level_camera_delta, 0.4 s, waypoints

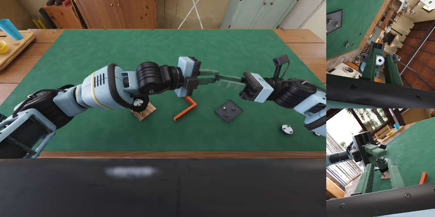R 191 279 273, -97 -1 26, 24 34 91, 29. L 162 274 285, 96 17 23, 9 -94 33, 17. Head 0 59. Camera 479, 0 86 51, 100 0 0

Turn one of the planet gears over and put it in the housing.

R494500502500500500500 L500500500500500500495
